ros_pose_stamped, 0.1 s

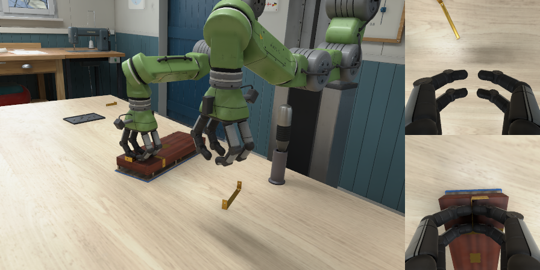R 559 -108 42, 0 0 -100, 31 -95 0, 0, tips 18 -7 130, 18 6 130, -18 7 130, -18 -7 130. L 581 243 166, 0 -1 -100, -1 100 -1, 16, tips 19 16 130, 18 -16 131, -18 -16 131, -18 16 130. Base. Camera 1007 680 423, -62 -72 -32, -77 64 5
right_pose: {position: {x: 0.5587, y: -0.1076, z: 0.0425}, orientation: {x: -0.987, y: -0.159, z: 0.002, w: 0.002}}
right_gripper: {position: 0.0000}
right_thumb: {thumb_x: 0.0184, thumb_y: -0.0075, thumb_z: 0.1302}
right_index: {index_x: 0.0184, index_y: 0.0064, index_z: 0.1303}
right_middle: {middle_x: -0.0184, middle_y: 0.0071, middle_z: 0.1304}
right_ring: {ring_x: -0.0184, ring_y: -0.0067, ring_z: 0.1304}
left_pose: {position: {x: 0.5811, y: 0.2426, z: 0.1657}, orientation: {x: 0.004, y: -1.000, z: 0.004, w: 0.002}}
left_gripper: {position: 0.0156}
left_thumb: {thumb_x: 0.0188, thumb_y: 0.0159, thumb_z: 0.1301}
left_index: {index_x: 0.0184, index_y: -0.0157, index_z: 0.1308}
left_middle: {middle_x: -0.0184, middle_y: -0.0160, middle_z: 0.1309}
left_ring: {ring_x: -0.0184, ring_y: 0.0157, ring_z: 0.1302}
base: {forward: 0.0000, left: 0.0000, turn_left: 0.000}

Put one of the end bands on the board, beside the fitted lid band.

right_gripper: {position: 0.0012}
right_thumb: {thumb_x: 0.0184, thumb_y: -0.0092, thumb_z: 0.1299}
right_index: {index_x: 0.0184, index_y: 0.0080, index_z: 0.1300}
right_middle: {middle_x: -0.0184, middle_y: 0.0086, middle_z: 0.1300}
right_ring: {ring_x: -0.0184, ring_y: -0.0082, ring_z: 0.1300}
left_pose: {position: {x: 0.5812, y: 0.2426, z: 0.1656}, orientation: {x: 0.004, y: -1.000, z: 0.004, w: 0.002}}
left_gripper: {position: 0.0152}
left_thumb: {thumb_x: 0.0188, thumb_y: 0.0155, thumb_z: 0.1301}
left_index: {index_x: 0.0184, index_y: -0.0159, index_z: 0.1309}
left_middle: {middle_x: -0.0184, middle_y: -0.0162, middle_z: 0.1310}
left_ring: {ring_x: -0.0184, ring_y: 0.0154, ring_z: 0.1301}
base: {forward: -0.0001, left: 0.0001, turn_left: 0.000}
